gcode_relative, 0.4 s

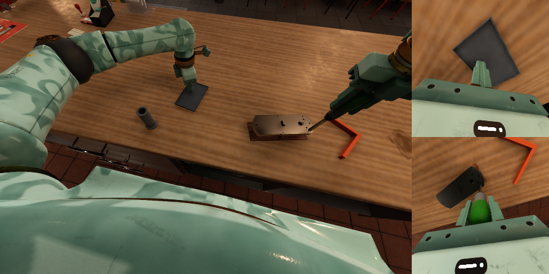R 465 -287 192, 0 0 -100, -12 -99 0, 35. L 585 182 28, 0 0 -100, -87 -50 0, 0. Base. Camera 172 13 482, 40 9 -91, 23 -97 0

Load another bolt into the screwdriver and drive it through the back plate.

T1 G91 G1 X0.0 Y0.0 Z0.0 A0.0 B0.0 C0.0 S24.8
T2 G91 G1 X-8.5 Y10.3 Z2.1 A0.0 B0.0 C-0.5 S9.0
